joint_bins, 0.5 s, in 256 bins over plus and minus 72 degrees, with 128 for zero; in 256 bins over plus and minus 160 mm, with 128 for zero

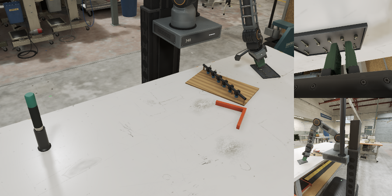R joints -22 49 113 -89 -21 42, 460 231 34, 15 44 -88, -95 32 0, 12. Torso joints 525. Base. Camera 1317 -970 732, -71 41 -57, 50 86 -1

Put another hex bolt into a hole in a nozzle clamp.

128 131 128 136 128 121 33 128 128 128 128
